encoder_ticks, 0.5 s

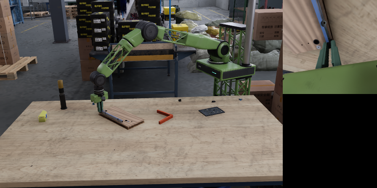R joints -7 68 63 0 48 77, 1086 122 21, 1 -1 -100, 94 35 0, 9. Torso joints 700. Base. Camera 1462 1892 845, -33 -87 -37, -93 37 -3
1970,2823,2769,2044,2593,2922,9,700,0,0,2048

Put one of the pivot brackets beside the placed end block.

1970,2816,2770,2044,2599,2922,14,700,0,0,2048
